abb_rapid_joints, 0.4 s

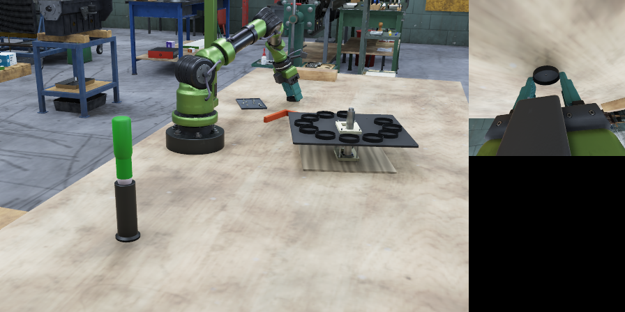R joints -58 64 45 64 -87 65 -129, 166 611 32, 30 30 -91, -71 71 -1, 51. Camera 563 -1418 504, -28 90 -33, 95 30 1
MoveAbsJ [-57.7,64.4,44.9,64.4,-86.9,65.0,-128.7], vmax, fine, tool0;
g_MoveTo 50.9;

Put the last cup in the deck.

MoveAbsJ [-51.6,57.4,44.8,72.1,-84.7,66.2,-123.9], vmax, fine, tool0;
g_MoveTo 40.9;
